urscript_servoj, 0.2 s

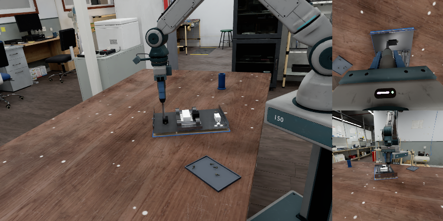R joints 55 40 4 92 -4 48 -19, 398 -443 153, 0 0 -100, -51 -86 0, 34. Torso joints 524. Base. Camera 864 394 497, -45 -80 -40, -85 52 -7
servoj([0.9676, 0.6945, 0.0696, 1.6088, -0.0625, 0.8446, -0.3359])
rq_move(176)
set_torso([0.524])
set_base([0.000, 0.000, 0.0000])

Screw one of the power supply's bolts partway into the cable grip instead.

servoj([0.9566, 0.6840, 0.0620, 1.6350, -0.0703, 0.8165, -0.3242])
rq_move(255)
set_base([0.000, 0.000, 0.0002])
